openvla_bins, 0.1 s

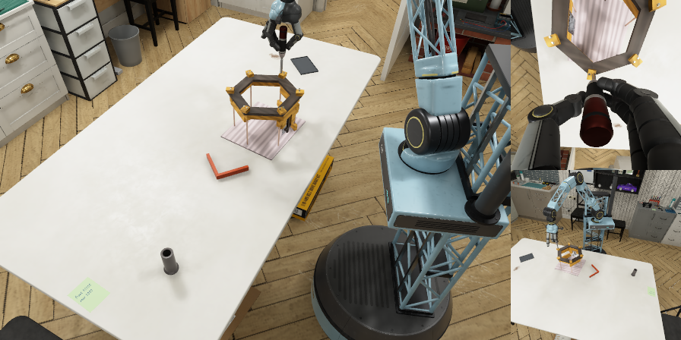R 109 -499 1579, -3 68 74, -91 -32 25, 15, tips 0 -23 174, 30 11 175, 0 15 177, -30 95 176. Base. Camera 1154, 0 -68 -73

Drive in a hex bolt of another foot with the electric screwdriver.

128 128 128 128 128 128 1 128 128 128 128 128 128 128 128 128 128 128 128 128 128 128
